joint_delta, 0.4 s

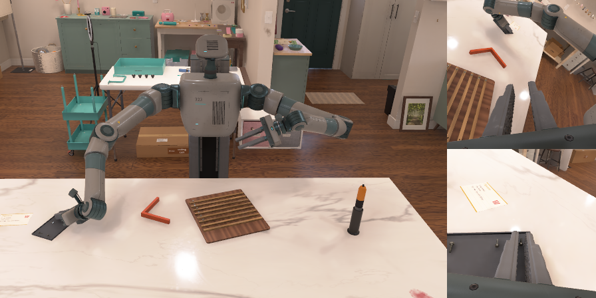R joints 85 33 -123 47 -109 108 139, 612 -622 779, -51 -72 -47, -81 58 0, 11. L joints 62 65 -49 129 -55 53 9, 448 121 1028, -1 -91 -42, -70 -29 65, 24. Torso joints 591. Base. Camera 1974 -41 1775, -89 5 -45, 5 100 3

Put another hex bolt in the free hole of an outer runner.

R501501500502500501500489 B500500500
